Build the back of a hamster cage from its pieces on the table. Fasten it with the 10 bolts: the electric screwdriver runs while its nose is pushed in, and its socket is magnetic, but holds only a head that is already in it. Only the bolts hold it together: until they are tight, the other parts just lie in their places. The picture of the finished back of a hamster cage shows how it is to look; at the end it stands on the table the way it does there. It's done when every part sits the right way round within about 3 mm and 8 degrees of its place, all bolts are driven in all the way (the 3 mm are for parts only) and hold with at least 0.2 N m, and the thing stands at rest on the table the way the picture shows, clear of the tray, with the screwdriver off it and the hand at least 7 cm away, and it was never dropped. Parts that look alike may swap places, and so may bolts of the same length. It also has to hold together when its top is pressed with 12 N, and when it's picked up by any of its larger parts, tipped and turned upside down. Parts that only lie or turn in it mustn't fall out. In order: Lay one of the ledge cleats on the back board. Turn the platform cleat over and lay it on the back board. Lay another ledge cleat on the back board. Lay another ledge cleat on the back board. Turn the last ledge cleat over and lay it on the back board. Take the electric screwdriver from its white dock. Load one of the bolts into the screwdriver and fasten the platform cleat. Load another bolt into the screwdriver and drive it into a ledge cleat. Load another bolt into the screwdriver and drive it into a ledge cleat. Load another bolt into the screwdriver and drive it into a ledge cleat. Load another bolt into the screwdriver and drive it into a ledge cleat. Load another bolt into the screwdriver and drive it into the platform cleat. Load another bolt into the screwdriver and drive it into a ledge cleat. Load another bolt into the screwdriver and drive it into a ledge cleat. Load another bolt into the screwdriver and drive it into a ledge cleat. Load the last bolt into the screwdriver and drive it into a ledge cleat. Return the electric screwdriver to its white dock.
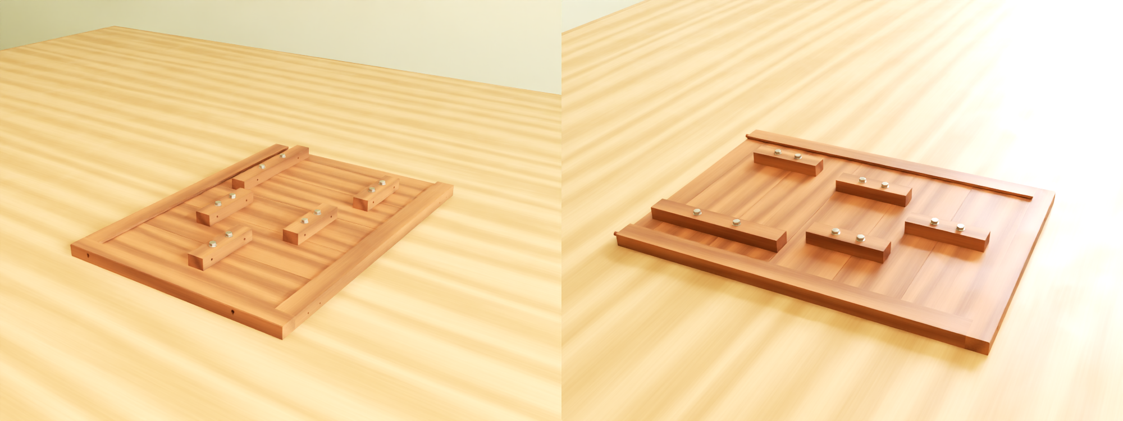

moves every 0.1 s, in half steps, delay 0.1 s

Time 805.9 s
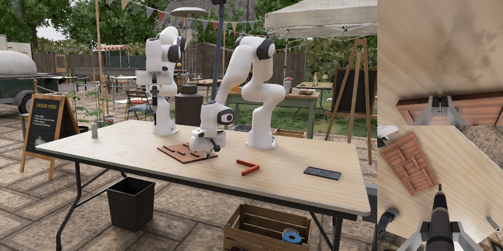C512 R454540655500600500401500489030e472463772 L526619613497600504410499457002e588478640

L505452501519438517500
L504454500522430517500
L504458500526430517500
L506462499530430515500
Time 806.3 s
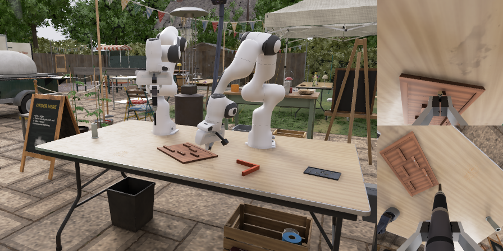C512 R453540655500600500401500489030e472463772 L527609613484598511435498424002e597472645

R503498498 L507468500533430513500
R522494490 L505472501537432511500
R548492479 L505478501540434509500e531496501
R572488465500500500500 L506484499543436510500
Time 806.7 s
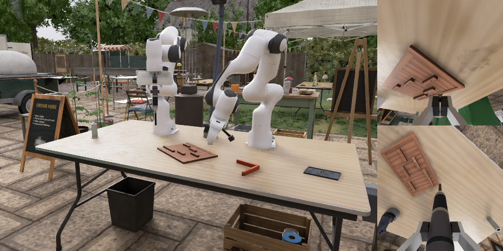C512 R455540655500600500401500489030e472463771 L528602613466592519481514403002e606469647

R585484455 L506486499544438509500
R594484450 L507488500548440507500
R597486448 L505492501550442503500
R596488446 L507494500552444502500
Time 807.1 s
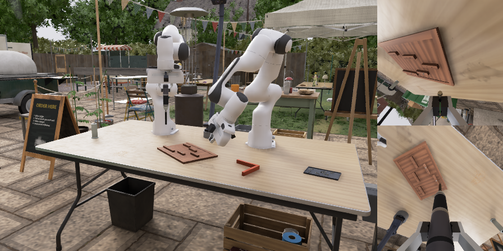C512 R472537646500600500401500490030e469462764 L530598613449582528524544414002e612470646

R596490446 L509496499555446503500
R594494447 L509496499558448501500
R595498449 L507498500560452500500
R597498448 L505498501562456499500
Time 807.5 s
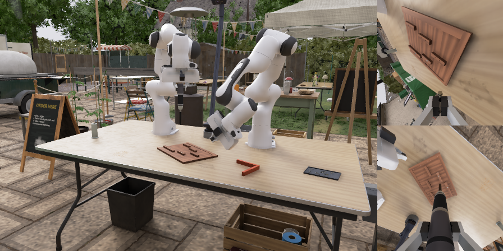C512 R493535635499600500401499490030e462463750 L531597613435568534552572454002e617471642

R600500449 L509500499563458498500
R600500449 L509500499565460497500
R598502450 L506498499567462496500
R592502451 L506498499569468495500
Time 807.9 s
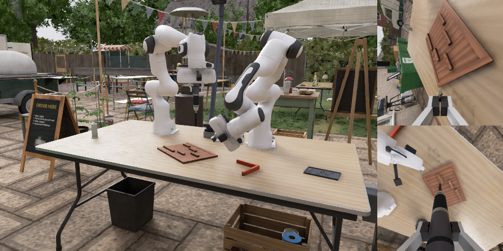C512 R514535625500600500401500490030e456469729 L533597613424552540559580510002e622475637

R579506457499500498500 L507500500570472494500
R553514472 L508500502571474496500
R525520488e504522475 L507500500573476495500
R507514496 L509500499574480492500
